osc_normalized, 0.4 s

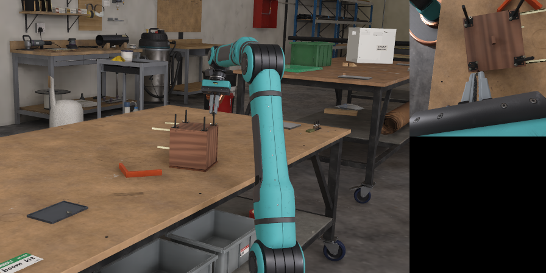R 571 -475 205, -13 37 -92, 94 33 0, 6. Base. Camera -501 1337 555, 51 -83 -21, -85 -53 3

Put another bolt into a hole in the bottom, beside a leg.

[-0.012, 0.029, -0.095, 0.004, 0.003, 0.000, 1.00, 0.000, 0.000, 0.000]
